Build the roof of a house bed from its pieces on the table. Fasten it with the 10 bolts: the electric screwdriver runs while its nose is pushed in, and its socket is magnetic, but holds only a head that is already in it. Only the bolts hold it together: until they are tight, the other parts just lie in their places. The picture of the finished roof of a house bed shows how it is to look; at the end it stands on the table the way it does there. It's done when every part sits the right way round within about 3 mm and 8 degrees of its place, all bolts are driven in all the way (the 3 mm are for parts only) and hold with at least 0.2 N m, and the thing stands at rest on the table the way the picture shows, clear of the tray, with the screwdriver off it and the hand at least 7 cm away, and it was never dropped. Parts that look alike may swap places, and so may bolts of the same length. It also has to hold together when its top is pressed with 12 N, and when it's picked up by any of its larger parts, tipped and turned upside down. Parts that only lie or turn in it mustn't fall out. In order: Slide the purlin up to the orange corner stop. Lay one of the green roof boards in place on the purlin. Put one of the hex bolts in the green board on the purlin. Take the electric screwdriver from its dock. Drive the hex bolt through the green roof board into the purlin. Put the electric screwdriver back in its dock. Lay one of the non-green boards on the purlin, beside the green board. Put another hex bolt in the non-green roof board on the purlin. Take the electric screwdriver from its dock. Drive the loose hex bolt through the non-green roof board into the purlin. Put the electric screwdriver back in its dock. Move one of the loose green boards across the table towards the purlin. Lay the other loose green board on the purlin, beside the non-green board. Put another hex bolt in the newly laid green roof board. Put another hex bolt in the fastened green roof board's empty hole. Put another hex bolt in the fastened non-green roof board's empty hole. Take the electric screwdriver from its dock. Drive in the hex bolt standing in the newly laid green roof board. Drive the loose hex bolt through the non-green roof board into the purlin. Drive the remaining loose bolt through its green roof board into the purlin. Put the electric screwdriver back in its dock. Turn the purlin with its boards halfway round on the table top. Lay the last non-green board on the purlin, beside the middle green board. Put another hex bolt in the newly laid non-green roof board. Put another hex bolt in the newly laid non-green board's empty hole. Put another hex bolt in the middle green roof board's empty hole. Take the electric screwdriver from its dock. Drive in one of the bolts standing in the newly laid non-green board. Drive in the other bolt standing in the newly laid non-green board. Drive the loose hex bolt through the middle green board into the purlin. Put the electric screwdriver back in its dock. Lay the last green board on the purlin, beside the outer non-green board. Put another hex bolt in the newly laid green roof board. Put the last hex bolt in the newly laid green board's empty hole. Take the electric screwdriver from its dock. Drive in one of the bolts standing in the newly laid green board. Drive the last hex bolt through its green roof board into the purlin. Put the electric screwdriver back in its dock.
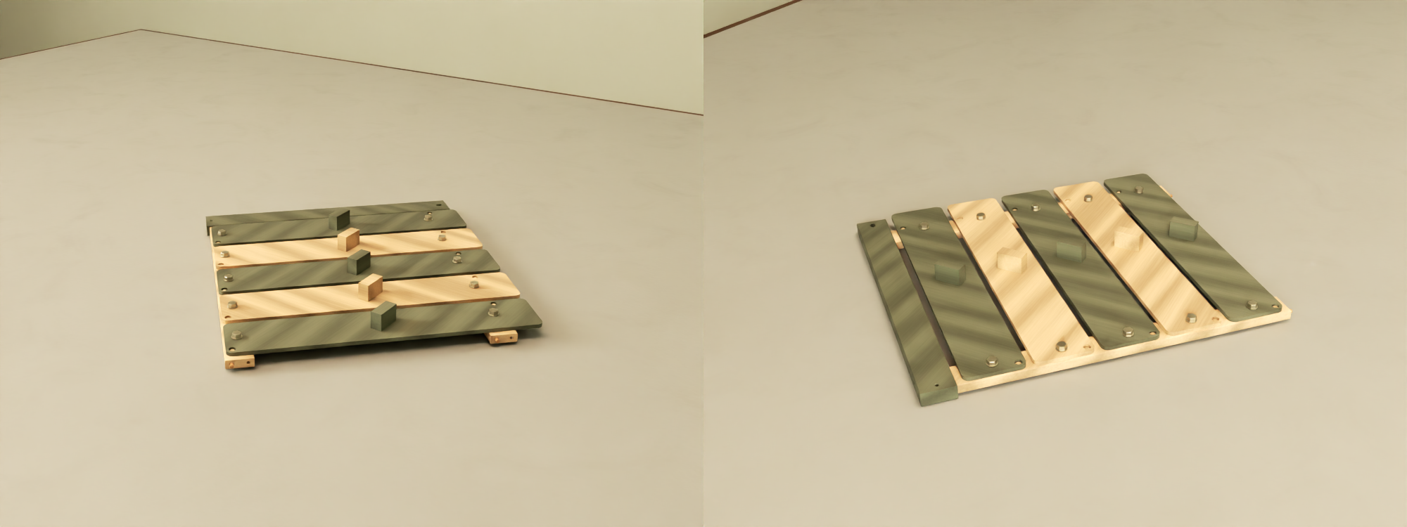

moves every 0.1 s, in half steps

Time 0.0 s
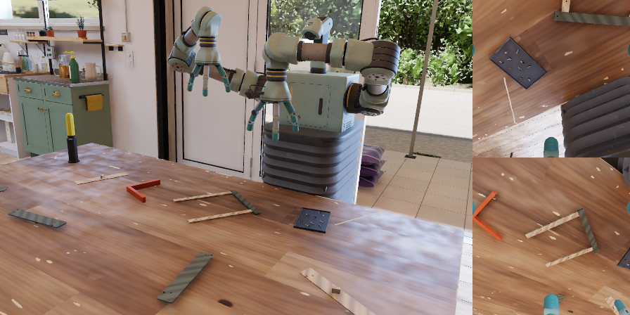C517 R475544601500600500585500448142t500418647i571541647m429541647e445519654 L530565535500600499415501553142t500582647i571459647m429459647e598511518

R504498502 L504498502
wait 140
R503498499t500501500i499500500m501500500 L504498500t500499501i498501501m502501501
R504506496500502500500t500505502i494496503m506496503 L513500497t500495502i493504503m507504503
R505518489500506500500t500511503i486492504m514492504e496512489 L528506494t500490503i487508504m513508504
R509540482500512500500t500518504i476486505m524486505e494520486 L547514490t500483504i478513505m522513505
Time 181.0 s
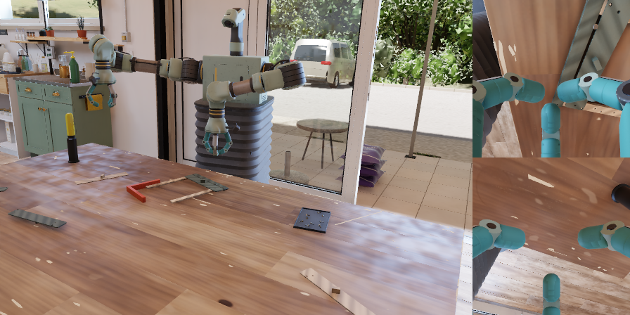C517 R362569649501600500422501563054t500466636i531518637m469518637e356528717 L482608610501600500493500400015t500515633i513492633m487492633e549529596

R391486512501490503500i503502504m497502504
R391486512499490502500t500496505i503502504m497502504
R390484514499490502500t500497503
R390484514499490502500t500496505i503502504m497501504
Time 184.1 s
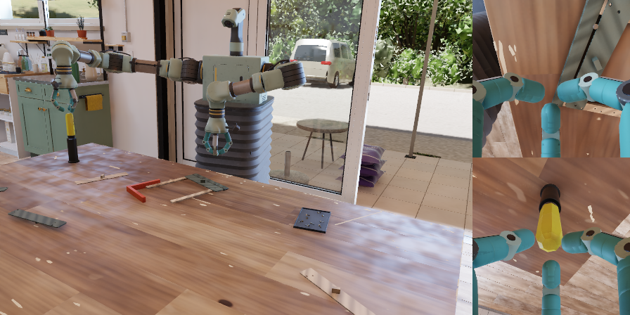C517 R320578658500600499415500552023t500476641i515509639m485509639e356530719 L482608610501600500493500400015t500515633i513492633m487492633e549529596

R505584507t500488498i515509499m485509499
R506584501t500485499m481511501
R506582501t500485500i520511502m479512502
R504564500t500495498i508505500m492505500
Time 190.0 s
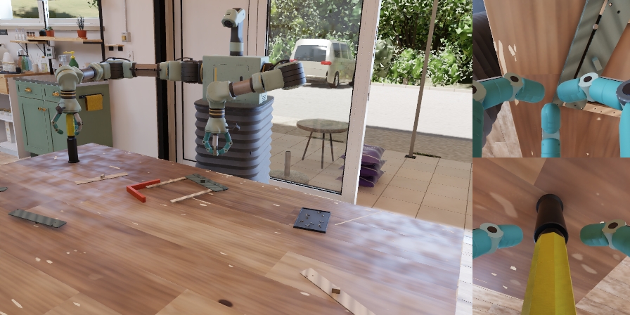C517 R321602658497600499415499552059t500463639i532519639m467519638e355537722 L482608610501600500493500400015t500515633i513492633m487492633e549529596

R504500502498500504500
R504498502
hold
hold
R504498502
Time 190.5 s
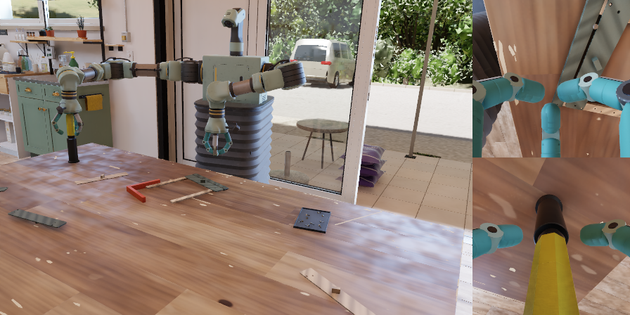C517 R321602658496600498415498552059t500463639i532519639m467519638e356537723 L482608610501600500493500400015t500515633i513492633m487492633e549529596

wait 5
R502496501
hold
Re500512491
hold
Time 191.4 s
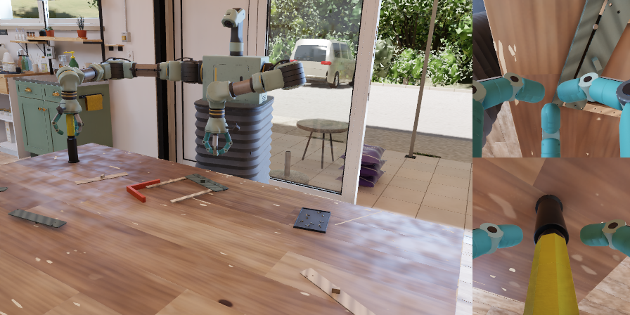C517 R321602658496600498415498552059t500463639i532519639m467519638e356538723 L482608610501600500493500400015t500515633i513492633m487492633e549529596

R504498502
R504496502
R504498502
hold
hold
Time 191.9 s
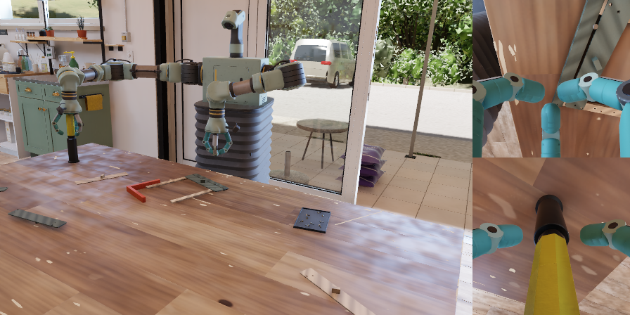C517 R321602658496600498415498552059t500463639i532519639m467519638e356539723 L482608610501600500493500400015t500515633i513492633m487492633e549529596

hold
hold
hold
hold
hold
hold
hold
R502498501
R502500501
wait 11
R504498502
hold
hold
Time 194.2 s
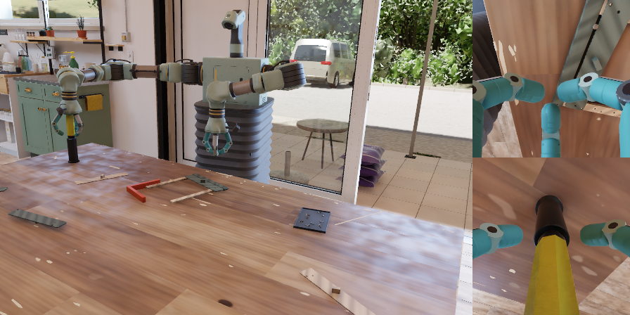C517 R321603658496600498415498552059t500463639i532519639m467519638e356539723 L483608610501600500493500400015t500515633i513492633m487492633e549530596

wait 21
Rt500500499i499499499m502499499
Rt500507495i492495494m509495494
Rt500512494i489494494m511494494
Ri490495496m510494496
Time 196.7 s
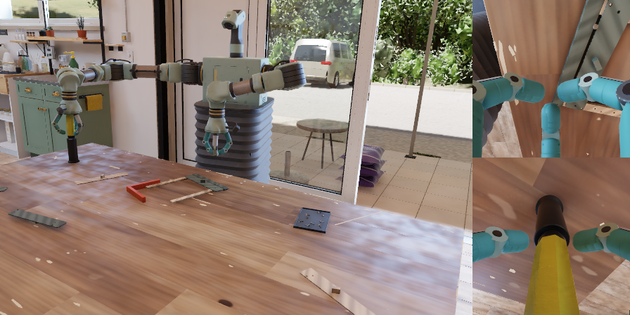C517 R321603658496600498415498552040t500472634i524514633m476514633e356539723 L483608610501600500493500400015t500515633i513492633m487492633e549530596

Ri494497499
Ri495497500m504497500
Rt500502500i495497500m504497500
Rt500503500i499499499m504498500
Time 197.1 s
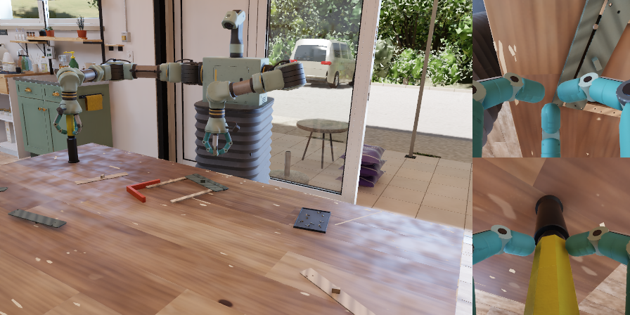C517 R321603658496600498415498552031t500475633i520511634m480511633e356539723 L482608610501600500493500400015t500515633i513492633m487492633e549530596

Rt500504500i499499499m501500500
Rt500504498i495497496m504498497
Rt500506497i489494494m509495494
Rt500509494i485491490m514492490
Rt500509495i485491490
hold
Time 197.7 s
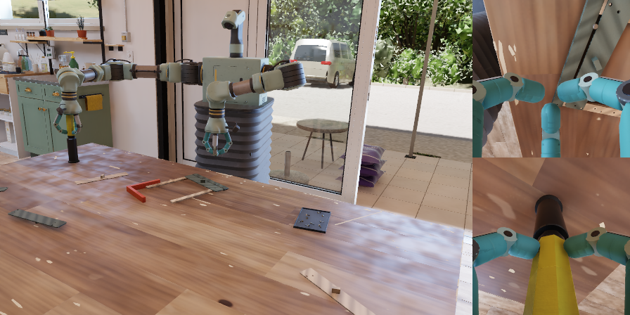C517 R321603658496600498415498552025t500480632i518511632m482510632e356539723 L482608610501600500493500400015t500515633i513492633m487492633e549530596

hold
Rm514492491
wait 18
R504492502 L506496501
R504486502 L513496500
R504470500 L528492498
R506452501 L544488497
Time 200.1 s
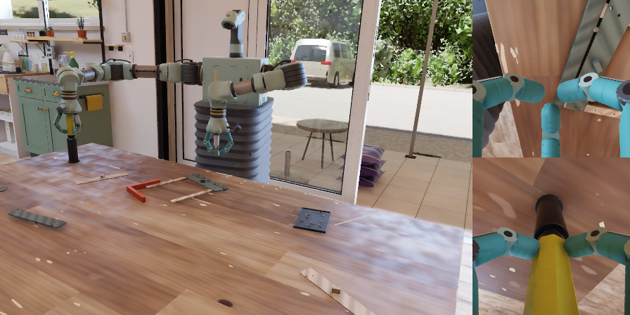C517 R321601658496600498415498552025t500480632i518510632m482510632e356539723 L484607609501600500493500400015t500515633i513492633m487492633e552529596

R508432502 L562482498
R506422505 L576478496
R504418504 L583474495
R505420503 L589474493
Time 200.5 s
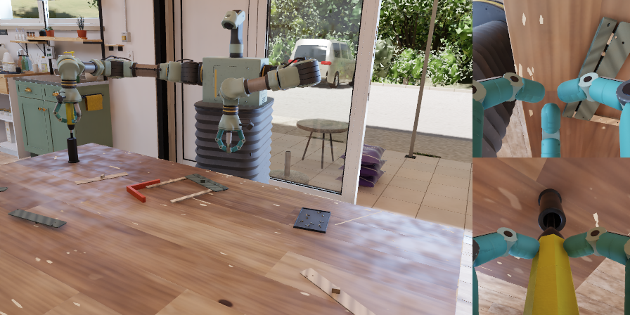C517 R322589658496600498415498552025t500480632i518510632m482510632e356536724 L497604608500600500493500400015t500515633i513492633m487492633e565526598

R506422501 L589474493
R506422501 L589476493
R514428498 L588476495
R526438493 L589474498
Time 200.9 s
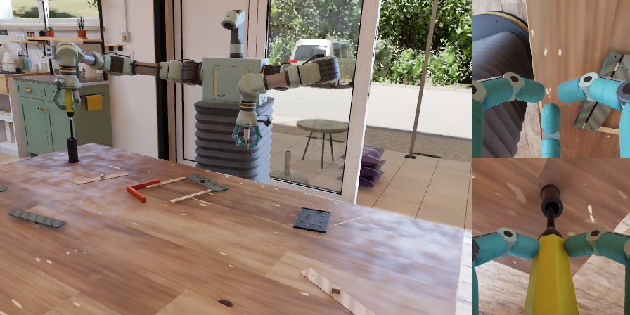C517 R323575658496600498415498552025t500480632i518510632m482510632e356532722 L513599607500600500493500400015t500515633i513492633m487492633e582524603

R550456485 L589472498
R572474478499500502500 L590474494
R590490472i485492490 L589476493e580486550
R602500466499500502500 L587476492
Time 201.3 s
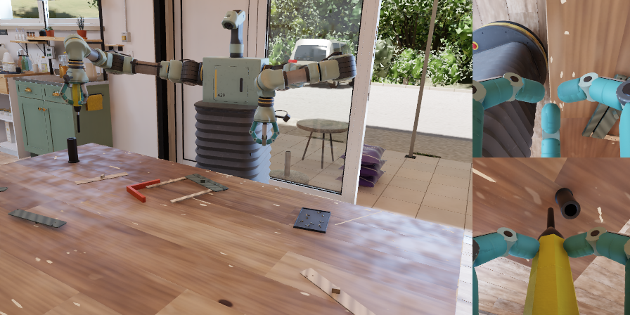C517 R334570654495600497415497552025t500480632i518510632m482510632e356531721 L530595606500600500493500400015t500515633i513492633m487492633e599522612

R607506462499500502500 L577478494
R610510459497500501500 L565482495
R610512459497500501500 L548486498
R609514461497500501500 L532490498
